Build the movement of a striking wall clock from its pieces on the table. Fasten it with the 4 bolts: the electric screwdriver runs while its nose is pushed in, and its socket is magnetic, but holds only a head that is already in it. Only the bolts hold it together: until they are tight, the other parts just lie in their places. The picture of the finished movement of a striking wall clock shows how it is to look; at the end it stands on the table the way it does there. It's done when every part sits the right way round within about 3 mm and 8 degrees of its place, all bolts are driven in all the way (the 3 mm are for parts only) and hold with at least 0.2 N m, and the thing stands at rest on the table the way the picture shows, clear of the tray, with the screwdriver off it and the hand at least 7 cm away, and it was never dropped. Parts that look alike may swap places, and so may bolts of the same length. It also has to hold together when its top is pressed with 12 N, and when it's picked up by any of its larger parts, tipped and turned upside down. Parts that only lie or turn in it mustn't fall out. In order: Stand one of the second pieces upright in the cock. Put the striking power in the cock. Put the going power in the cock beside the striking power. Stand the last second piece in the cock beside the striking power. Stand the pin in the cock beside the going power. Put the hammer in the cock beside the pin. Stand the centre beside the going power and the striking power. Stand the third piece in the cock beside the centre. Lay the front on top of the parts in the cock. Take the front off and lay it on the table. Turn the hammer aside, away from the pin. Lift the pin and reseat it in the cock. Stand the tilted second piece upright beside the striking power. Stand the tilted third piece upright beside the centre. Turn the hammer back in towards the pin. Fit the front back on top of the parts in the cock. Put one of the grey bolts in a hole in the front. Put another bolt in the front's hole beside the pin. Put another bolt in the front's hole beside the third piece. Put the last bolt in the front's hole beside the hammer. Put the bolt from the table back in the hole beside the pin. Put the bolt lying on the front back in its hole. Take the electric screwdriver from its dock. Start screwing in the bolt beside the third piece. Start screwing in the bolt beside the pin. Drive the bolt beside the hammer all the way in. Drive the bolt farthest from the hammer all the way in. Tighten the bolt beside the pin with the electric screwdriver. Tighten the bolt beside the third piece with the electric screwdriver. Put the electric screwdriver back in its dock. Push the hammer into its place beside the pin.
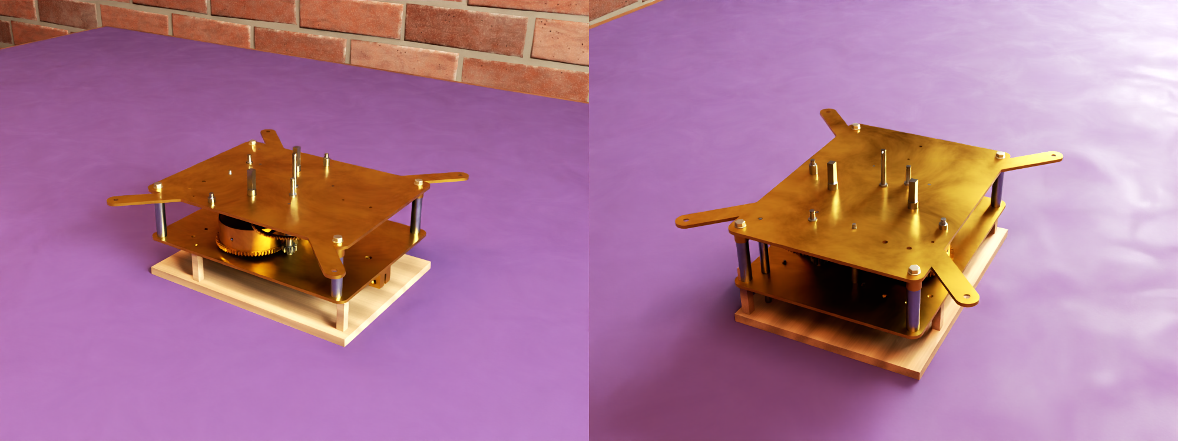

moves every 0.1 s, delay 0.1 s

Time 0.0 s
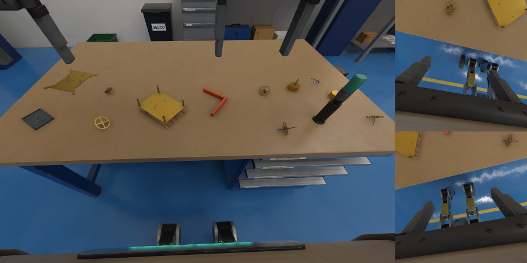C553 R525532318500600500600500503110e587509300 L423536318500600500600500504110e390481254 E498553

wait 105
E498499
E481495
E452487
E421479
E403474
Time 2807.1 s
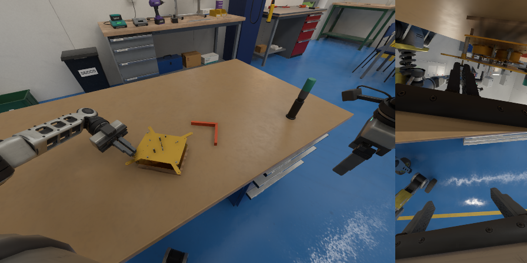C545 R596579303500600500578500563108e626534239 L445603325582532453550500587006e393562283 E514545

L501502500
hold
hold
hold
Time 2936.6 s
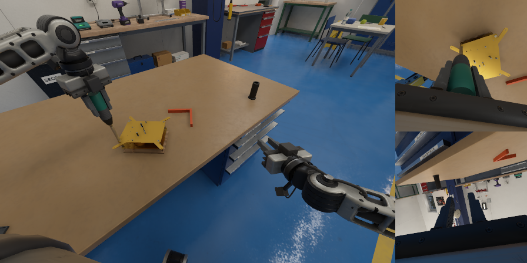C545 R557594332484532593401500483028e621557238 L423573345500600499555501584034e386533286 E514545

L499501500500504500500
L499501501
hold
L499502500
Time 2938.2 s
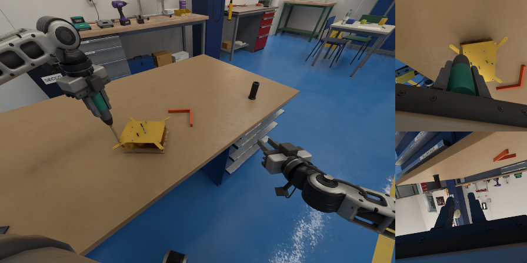C545 R557594332484531594401500483028e621557239 L423574345500600500534500594034e386533285 E514545

L500502500500484500500
L500502500500484500500
L500502499500483500500
L500502499500483500500
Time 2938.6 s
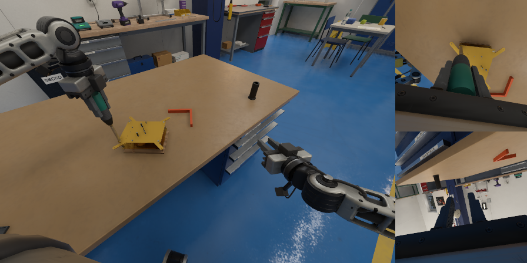C545 R557594332484532593401500483028e621557239 L423574345500600500510500600034e386533285 E514545

L500501499499484500500
L500501500499484500500
L500502500500486500500
L500502500500491500500
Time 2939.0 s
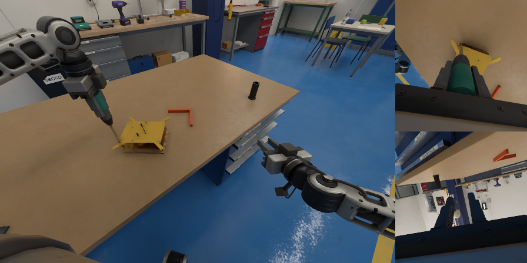C545 R557594332484532593401500483028e621557239 L423574345500600500485500599034e386533285 E514545

L500501500
hold
hold
hold
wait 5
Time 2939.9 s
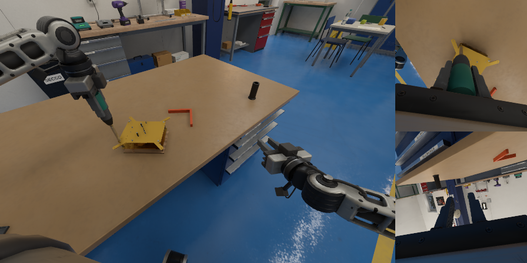C545 R557594332484532594401500483028e621557239 L423574345500600500480500598034e386533285 E514545

hold
hold
hold
hold
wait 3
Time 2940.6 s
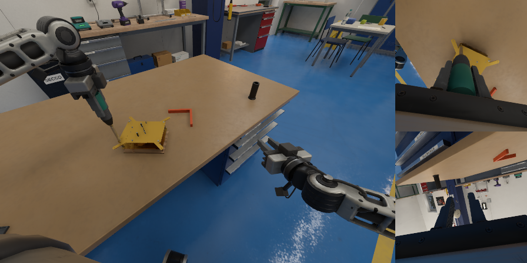C545 R557594332484532593401500483028e621557239 L423574345500600500480500598034e386533285 E514545

hold
hold
hold
hold
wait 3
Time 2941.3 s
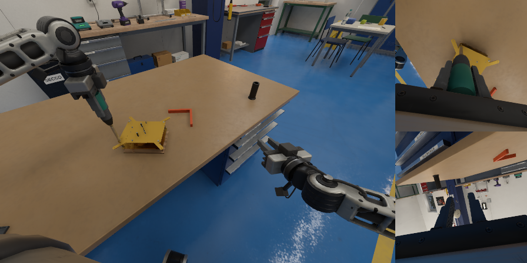C545 R557594332484532594401500483028e621557239 L423574345500600500480500598034e386533285 E514545

hold
hold
hold
hold
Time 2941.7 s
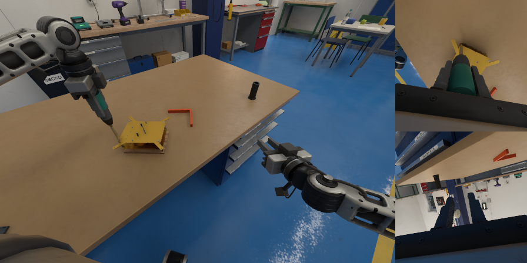C545 R557594332484532593401500483028e621557239 L423574345500600500480500598034e386533285 E514545

hold
hold
hold
hold
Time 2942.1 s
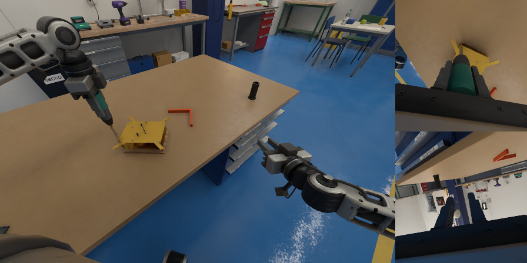C545 R557594332484532594401500483028e621557239 L423574345500600500480500598034e386533285 E514545

hold
hold
hold
hold
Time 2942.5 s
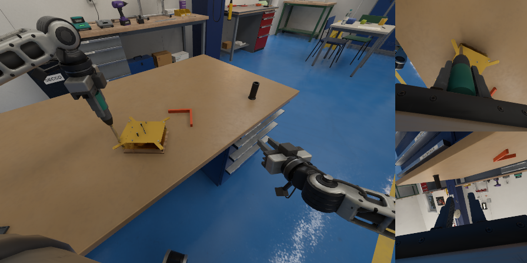C545 R557594332484532593401500483028e621557239 L423574345500600500480500598034e386533285 E514545

hold
hold
hold
hold
hold
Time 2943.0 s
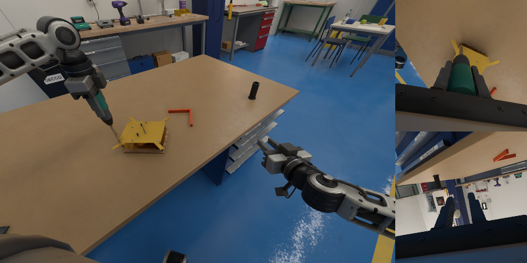C545 R557594332484532594401500483028e621557239 L423574345500600500480500598034e386533285 E514545

hold
hold
hold
hold
hold
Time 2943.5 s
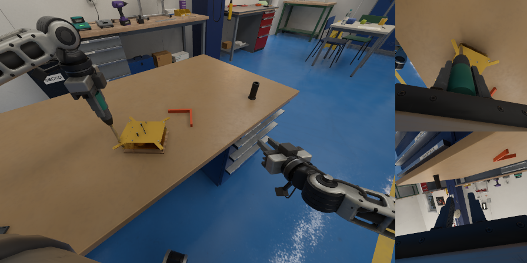C545 R557594332484532593401500483028e621557239 L423574345500600500480500598034e386533285 E514545

hold
hold
hold
hold
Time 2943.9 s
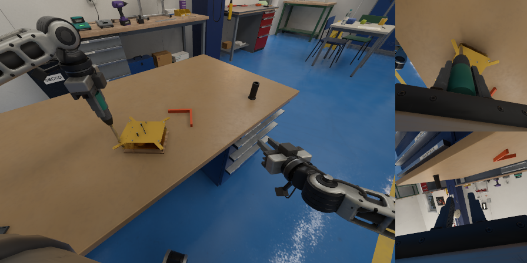C545 R557594332484532594401500483028e621557239 L423574345500600500480500598034e386533285 E514545

hold
hold
hold
hold
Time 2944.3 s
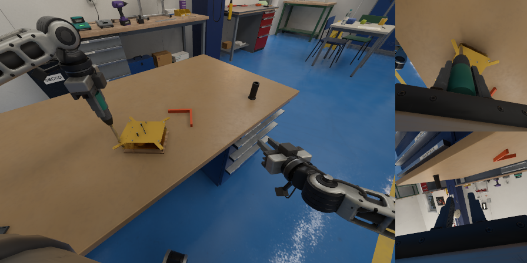C545 R557594332484532594401500483028e621557239 L423574345500600500480500598034e386533285 E514545

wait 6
L500500500
L500499500
L499498500
L499497500
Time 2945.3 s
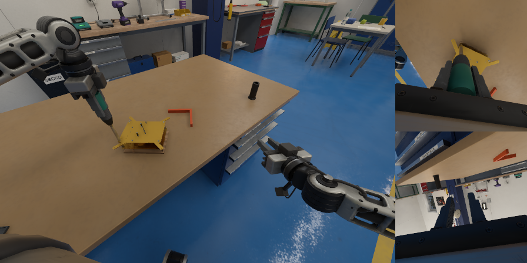C545 R557594332484532593401500483028e621557238 L423574345500600500480500598034e386533285 E514545

hold
hold
L500498500500505500500
L500498500500511500500
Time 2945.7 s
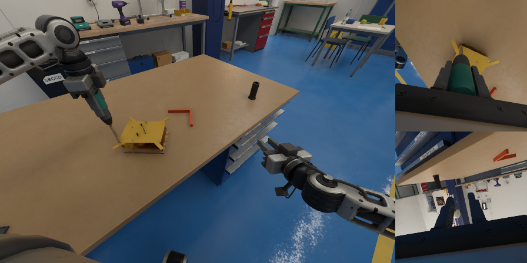C545 R557594332484532593401500483028e621557238 L423573345500600500480500598034e386533285 E514545

L501499500500513500500
L501499499500513500500
L500499499500509500500
hold
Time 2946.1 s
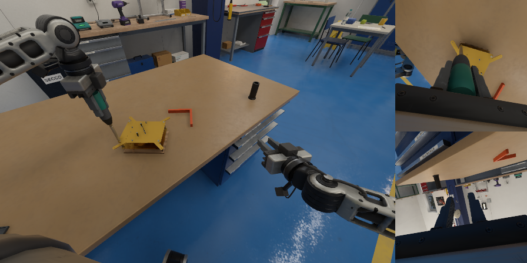C545 R557594332484532593401500483028e621557238 L423573345500600500498500600034e386533285 E514545

L500499500
hold
hold
hold
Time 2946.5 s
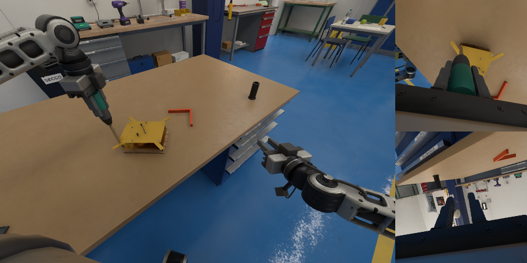C545 R557594332484532593401500483028e621557238 L423573345500600499501501600034e386533285 E514545

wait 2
L500500500
L499502501
L499503500
hold
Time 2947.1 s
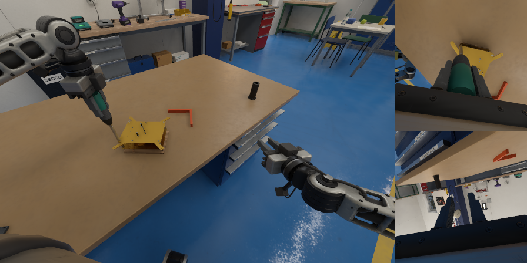C545 R557594332484532593401500483028e621557239 L423574345500600500501500600034e386533285 E514545

hold
L499502500
hold
hold
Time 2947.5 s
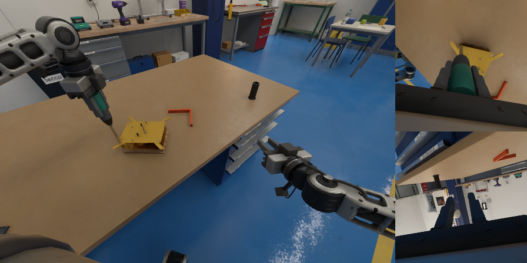C545 R557594332484532594401500483028e621557239 L422574345501600500501500600034e385533285 E514545

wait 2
L500500500
L501499499
L501498500
L501497500
hold
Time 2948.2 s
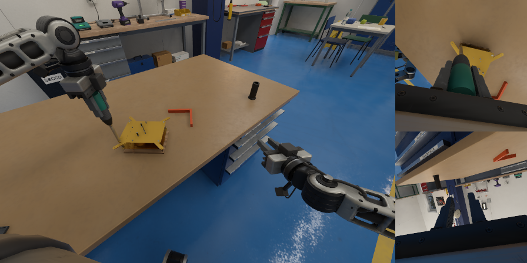C545 R557594332484532593401500483028e621557238 L423574345500600499501501600034e386533285 E514545

hold
L500498500500505500500
L500499500500511500500
L500499500500514499500
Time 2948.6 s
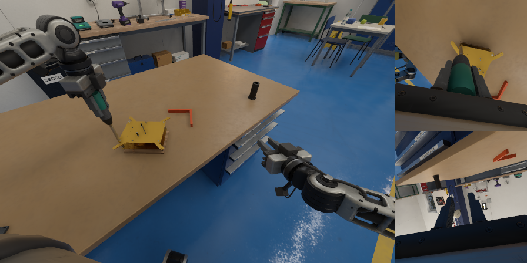C545 R557594332484532593401500483028e621557238 L423573345500600499504501600034e386533285 E514545

L500499500500513500500
L500499500500508500500
hold
hold
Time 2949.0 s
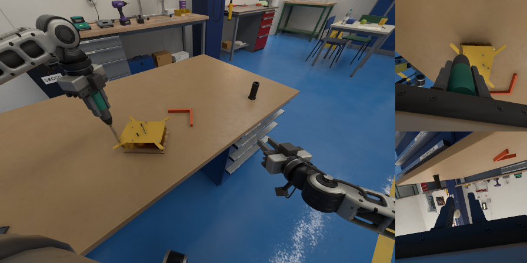C545 R557594332484532593401500483028e621557238 L423573345500600499521501598034e386534285 E514545

hold
hold
hold
L500500500
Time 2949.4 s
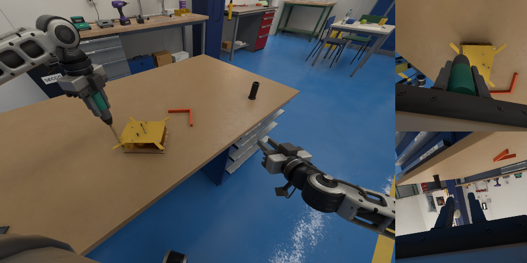C545 R557594332484532593401500483028e621557238 L423573345500600499521501598034e386534285 E514545

L500501500
hold
L500501499
hold
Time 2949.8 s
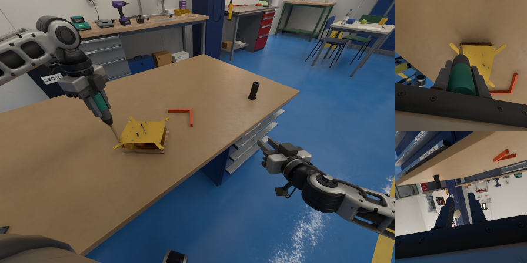C545 R557594332484532593401500483028e621557238 L423574345500600499521501598034e386534285 E514545

hold
hold
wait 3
L500500500
L500499500
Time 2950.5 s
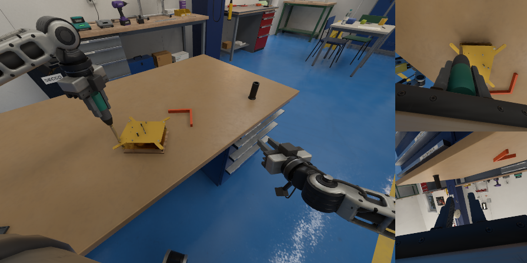C545 R557594332484532593401500483028e621557239 L423574345500600500521500598034e386534285 E514545

L500498499
L500497499
hold
hold
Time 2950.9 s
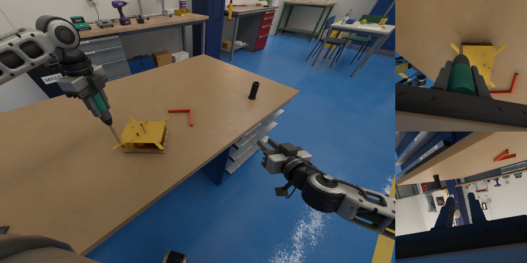C545 R557594332484532593401500483028e621557238 L423573345500600499521501598034e386534285 E514545

L500498501501504500500
L500499501501510500500
L500499500500513500500
L501499500500513500500
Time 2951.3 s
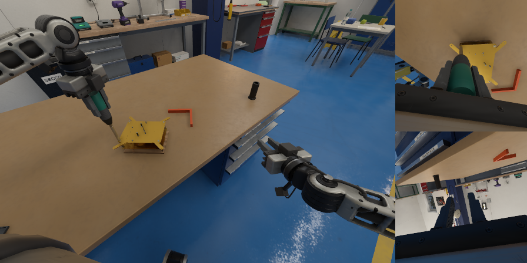C545 R557594332484532593401500483028e621557239 L423573345500600500531500595034e386534285 E514545

L501499500500510500500
hold
hold
hold
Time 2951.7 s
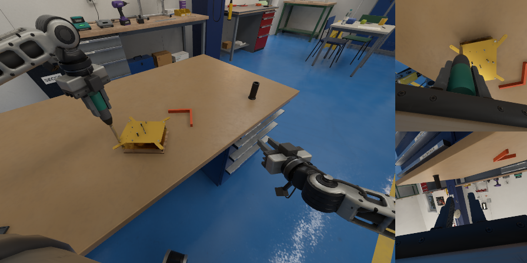C545 R557594332484532593401500483028e621557238 L423573345500600499541500591034e386534285 E514545

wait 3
L500501500
hold
L500501500
L500501500
hold
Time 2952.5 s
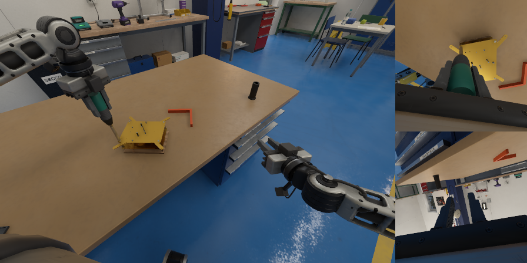C545 R557594332484532593401500483028e621557239 L423574345500600500541500591034e386534285 E514545

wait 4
L499501500
L499500500
L499499499
L499498499
L499497500
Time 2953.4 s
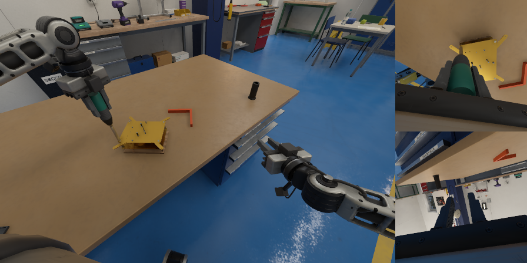C545 R557594332484532593401500483028e621557238 L423574345500600500541500591034e386534285 E514545

hold
L501498501500502500500
L501499500500507500500
L501499500500512500500
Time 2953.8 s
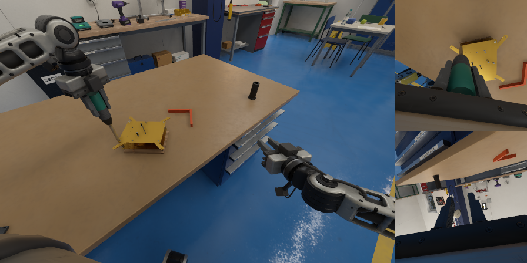C545 R557594332484532593401500483028e621557239 L422573345500600499542501591034e386534285 E514545

L500499500500514500500
L500499500500512500500
L500498500500506500500
L500498500500502500500
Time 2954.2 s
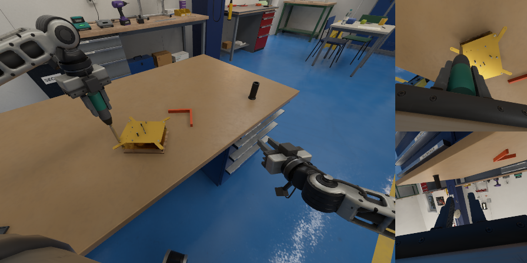C545 R557594332484532593401500483028e621557238 L423573345500600499558501581034e386534285 E514545

hold
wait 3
L500500500
L500501500
L500501500
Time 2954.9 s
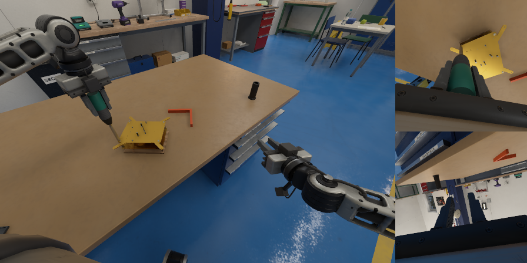C545 R557594332484532593401500483028e621557238 L422573345500600499560501580034e386534285 E514545

L501501500
hold
hold
hold
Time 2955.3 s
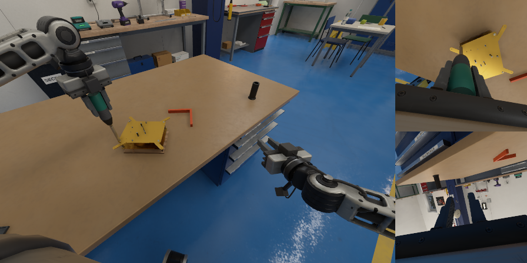C545 R557594332484532594401500483028e621557239 L423574345500600499559501580034e386534286 E514545

hold
hold
hold
hold
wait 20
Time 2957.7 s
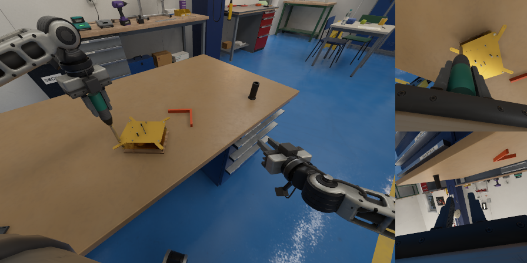C545 R557594332484532593401500483028e621557239 L423574345500600499559501580034e386534286 E514545

hold
hold
hold
hold
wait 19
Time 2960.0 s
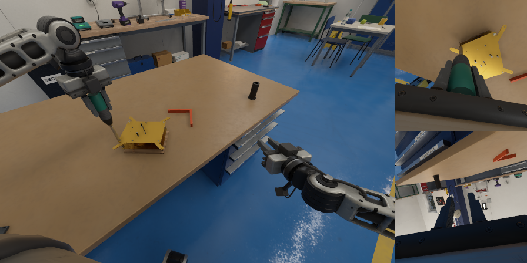C545 R557594332484532593401500483028e621557239 L423574345500600499559501580034e386534286 E514545

hold
hold
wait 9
L500500500
L499498500
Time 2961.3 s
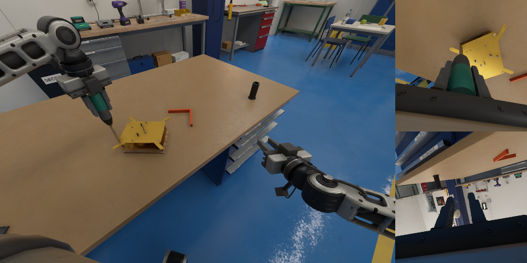C545 R557594332484532593401500483028e621557239 L423574345500600499559501580034e386534286 E514545

L500497500
L500495500
L500495501
L498495502
